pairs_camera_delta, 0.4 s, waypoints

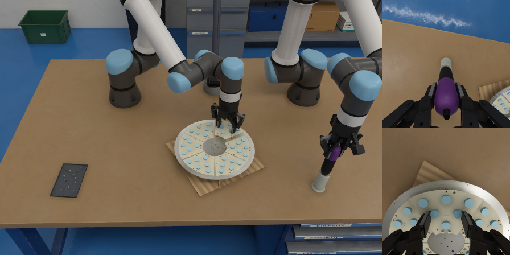R 139 -6 1349, -1 72 70, 85 37 -37, 57. L 465 78 1109, -1 70 71, -98 13 -14, 35. Camera 1034, 0 -71 -70

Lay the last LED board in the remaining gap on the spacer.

R: position x=+0 y=+2 z=+1 rotation rx=-0.1 ry=+0.1 rz=-0.1 grip=-9 | L: position x=+0 y=+1 z=+1 rotation rx=+0.1 ry=+0.0 rz=+0.0 grip=-10
